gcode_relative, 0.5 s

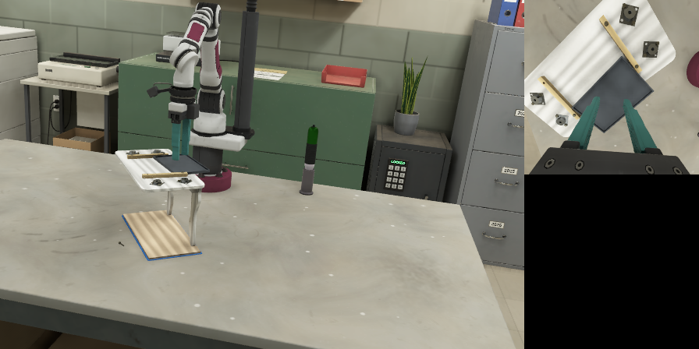R 396 32 224, -1 0 -100, -99 14 1, 44. Camera 1778 473 669, -94 -15 -32, -19 98 9

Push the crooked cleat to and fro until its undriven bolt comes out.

G91 G1 X47.8 Y-8.5 Z1.0 A-0.1 B0.2 C35.5 S0.1
